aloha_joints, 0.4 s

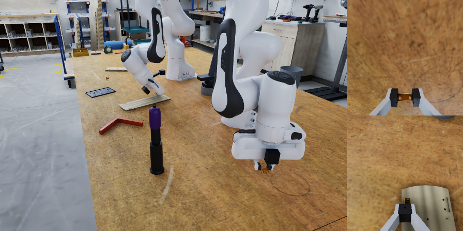R joints 33 27 11 135 18 52 18, 298 -54 29, -58 -13 -80, -21 98 -1, 0. L joints -26 18 -30 155 46 13 -33, 212 709 42, 0 0 -100, -92 39 0, 22. Camera 692 1173 509, -33 -84 -44, -93 37 0
[-0.456, 0.321, -0.526, 2.706, 0.799, 0.220, -0.571, 0.28, 0.584, 0.464, 0.193, 2.351, 0.309, 0.909, 0.317, 0.00]

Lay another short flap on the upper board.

[-0.427, 0.286, -0.546, 2.725, 0.760, 0.240, -0.561, 0.00, 0.585, 0.466, 0.194, 2.352, 0.310, 0.906, 0.317, 0.15]
